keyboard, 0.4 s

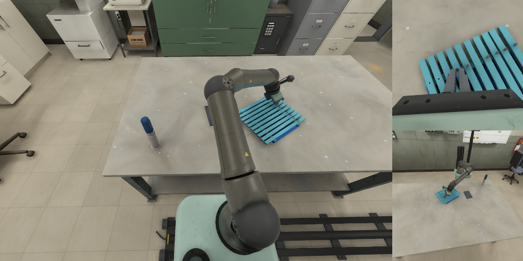R 462 628 641, 52 84 12, 23 0 -97, 6. Base. Camera 674, 0 82 57, 100 0 0

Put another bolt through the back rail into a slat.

> f4 s1 x6
